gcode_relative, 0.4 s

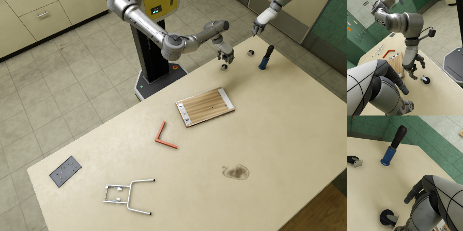R 489 215 843, 1 0 -100, 93 37 0, 35, tips 13 15 134, 16 86 135, 7 47 80, -11 44 71. L 536 381 997, 0 0 -100, 0 100 0, 7, tips 16 -34 135, 17 -67 135, 7 -47 80, -11 -43 71. Base. Camera 1121 -559 1894, -41 23 -88, 57 82 -5

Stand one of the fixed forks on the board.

T1 G91 G1 X0.0 Y5.1 Z-10.0 A0.0 B0.0 C0.0 S35.7
